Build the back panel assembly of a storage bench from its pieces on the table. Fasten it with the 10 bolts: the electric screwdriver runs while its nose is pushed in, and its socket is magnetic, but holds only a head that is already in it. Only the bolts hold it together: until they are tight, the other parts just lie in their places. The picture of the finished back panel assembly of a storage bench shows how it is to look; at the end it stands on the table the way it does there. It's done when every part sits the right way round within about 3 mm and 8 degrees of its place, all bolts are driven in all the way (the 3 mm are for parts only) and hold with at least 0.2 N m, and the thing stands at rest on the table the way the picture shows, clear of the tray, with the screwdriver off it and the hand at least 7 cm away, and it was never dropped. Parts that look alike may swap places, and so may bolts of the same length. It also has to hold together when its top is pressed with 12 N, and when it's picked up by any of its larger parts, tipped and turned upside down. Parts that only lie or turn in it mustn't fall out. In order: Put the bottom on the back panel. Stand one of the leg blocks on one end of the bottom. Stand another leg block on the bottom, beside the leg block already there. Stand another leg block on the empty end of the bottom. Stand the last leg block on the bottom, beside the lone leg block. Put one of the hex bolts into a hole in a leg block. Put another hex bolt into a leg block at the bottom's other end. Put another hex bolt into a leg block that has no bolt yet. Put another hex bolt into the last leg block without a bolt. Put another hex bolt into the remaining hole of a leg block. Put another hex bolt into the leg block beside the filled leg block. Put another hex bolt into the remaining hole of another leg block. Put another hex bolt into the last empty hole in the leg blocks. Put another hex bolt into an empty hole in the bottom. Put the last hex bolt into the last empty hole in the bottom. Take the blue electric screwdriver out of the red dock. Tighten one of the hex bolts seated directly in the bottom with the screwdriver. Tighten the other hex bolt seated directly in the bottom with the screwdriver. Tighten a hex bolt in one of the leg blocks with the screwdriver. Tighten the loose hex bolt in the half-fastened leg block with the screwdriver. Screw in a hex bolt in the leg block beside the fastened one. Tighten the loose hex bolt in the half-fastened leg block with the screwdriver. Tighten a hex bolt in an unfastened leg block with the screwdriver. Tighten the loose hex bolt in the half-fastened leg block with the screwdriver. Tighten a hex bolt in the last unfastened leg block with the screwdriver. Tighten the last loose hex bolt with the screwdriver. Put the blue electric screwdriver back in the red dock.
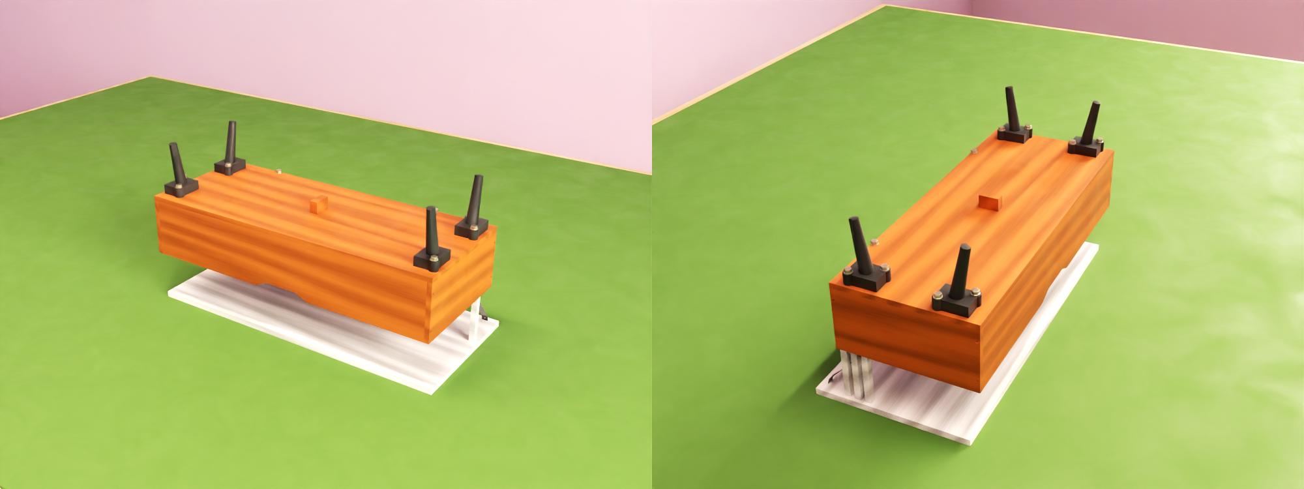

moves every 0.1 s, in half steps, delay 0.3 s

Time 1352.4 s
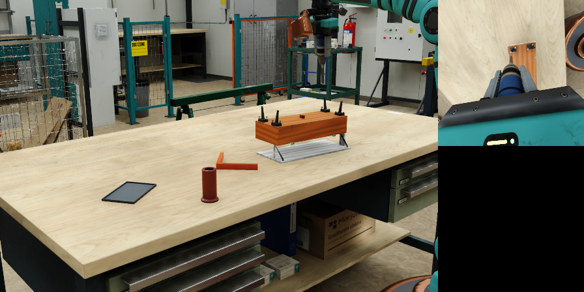C515 R591549718504600507559504419037

R506542500
R505524497
R505514497
R503506497
hold
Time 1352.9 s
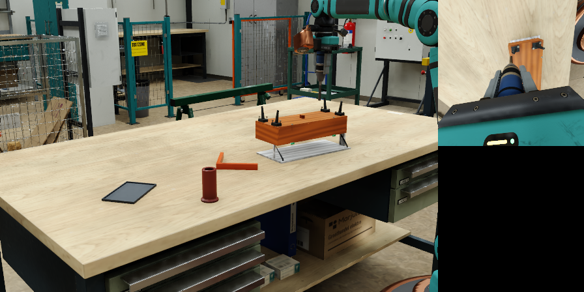C515 R592563721497600500558501419037

hold
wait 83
R501498498
R505500495
R507502494
R507502494
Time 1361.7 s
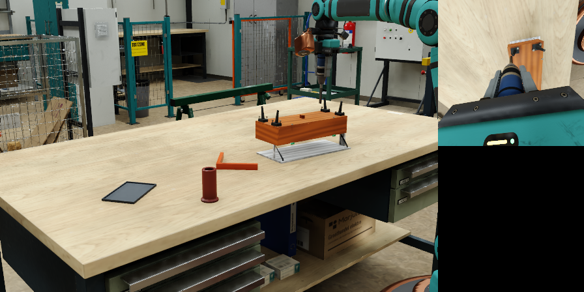C515 R592564721497600500558501419037

R505504497
R503504497
R501504498
R501502498
R500502498
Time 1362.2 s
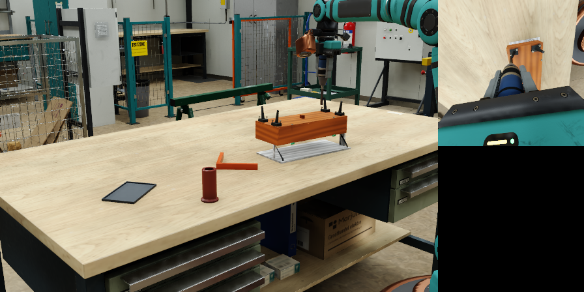C515 R594566721497600500558501419037

R500502498
R500502498
R501504498
R501506498
R501506498
